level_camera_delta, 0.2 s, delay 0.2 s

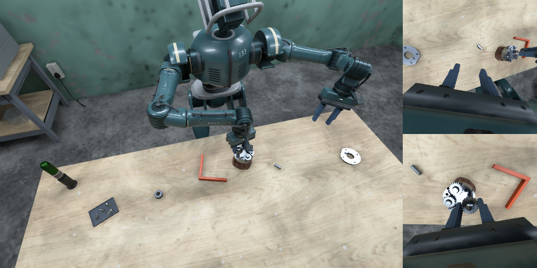R 125 773 489, 2 100 0, -91 2 -42, 36. L 447 646 535, -26 93 -25, -95 -21 22, 46. Base. Camera 907, -4 80 60, 100 5 0

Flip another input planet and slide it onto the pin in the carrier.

R500511501500499502465 L528494507497521476500
